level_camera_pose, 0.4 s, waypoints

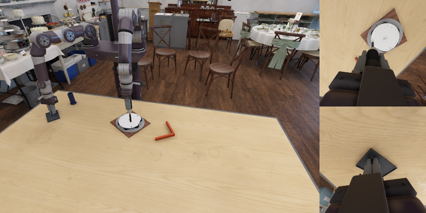R -771 763 948, -2 99 -14, 100 1 -7, 6. L -176 580 796, 0 100 -1, -1 1 100, 37. Base. Camera 782, 1 59 80, 100 -2 0
R307691487498599486600501493006 L456645449500600499499501600037 B500500500

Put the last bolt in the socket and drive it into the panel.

R307690487498599486600501492003 L456645449500600499499501600028
